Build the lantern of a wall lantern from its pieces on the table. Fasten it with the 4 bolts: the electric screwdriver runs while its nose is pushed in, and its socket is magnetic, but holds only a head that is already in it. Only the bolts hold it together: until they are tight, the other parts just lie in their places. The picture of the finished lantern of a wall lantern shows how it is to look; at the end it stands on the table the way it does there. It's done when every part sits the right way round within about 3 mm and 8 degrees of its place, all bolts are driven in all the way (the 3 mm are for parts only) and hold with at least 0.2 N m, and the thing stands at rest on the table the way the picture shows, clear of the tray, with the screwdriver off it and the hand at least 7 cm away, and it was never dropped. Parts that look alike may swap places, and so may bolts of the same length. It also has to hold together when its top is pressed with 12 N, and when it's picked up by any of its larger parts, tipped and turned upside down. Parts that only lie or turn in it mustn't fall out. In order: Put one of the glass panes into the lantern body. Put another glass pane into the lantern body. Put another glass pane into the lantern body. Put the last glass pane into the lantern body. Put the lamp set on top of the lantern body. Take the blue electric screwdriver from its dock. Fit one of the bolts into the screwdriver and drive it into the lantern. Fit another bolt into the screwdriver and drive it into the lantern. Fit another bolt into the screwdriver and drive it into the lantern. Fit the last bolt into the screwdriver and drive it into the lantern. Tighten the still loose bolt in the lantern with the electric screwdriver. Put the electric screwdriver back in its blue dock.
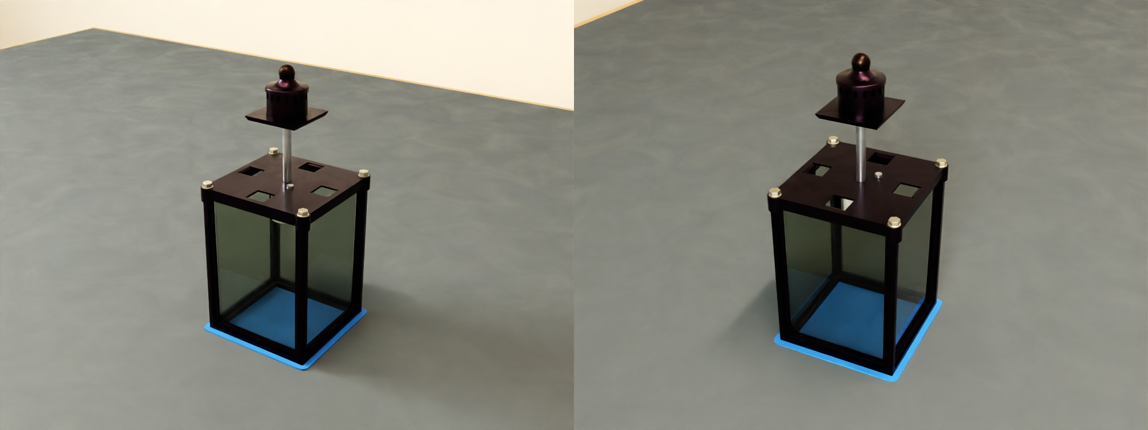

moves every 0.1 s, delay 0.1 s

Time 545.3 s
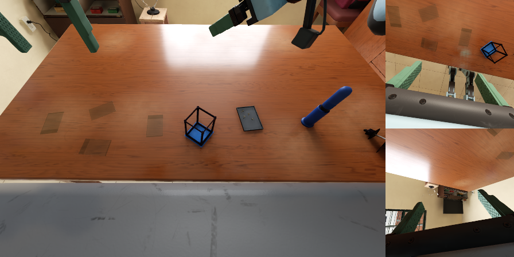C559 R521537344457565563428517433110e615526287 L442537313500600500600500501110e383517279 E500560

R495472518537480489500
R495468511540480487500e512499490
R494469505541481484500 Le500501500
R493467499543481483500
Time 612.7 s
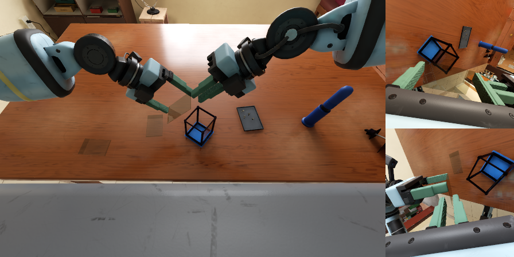C559 R502571316429571499571571501015e608508286 L490583322571571501571429501099e385542282 E500560

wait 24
R498502500
R495505501
R493507501
R492507501
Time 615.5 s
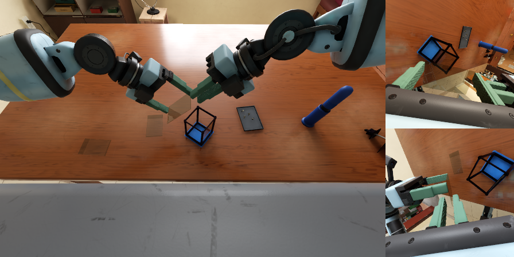C559 R502572316429571499571571501015e607509287 L490583322571571501571429501099e385542282 E500560

R492507501
R493507500500501500500
R495505500
hold
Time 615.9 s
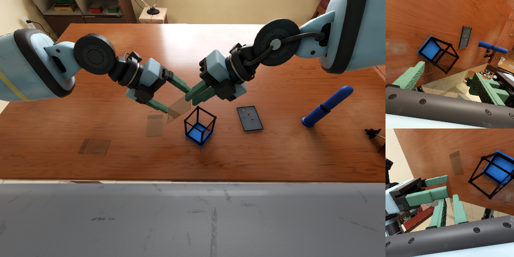C559 R498575316429571499571571501015e604509289 L490583322571571501571429501099e385542282 E500560

hold
R500500499500500500485
hold
hold
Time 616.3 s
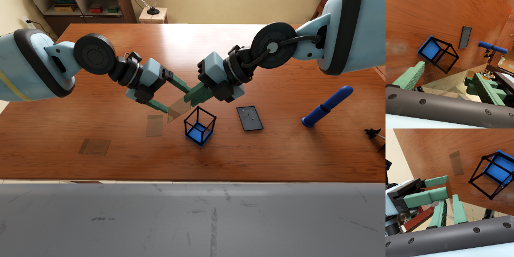C559 R498576316429571499571571501007e603509290 L490583322571571501571429501099e385542282 E500560

hold
hold
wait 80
L500500500500500500514
hold
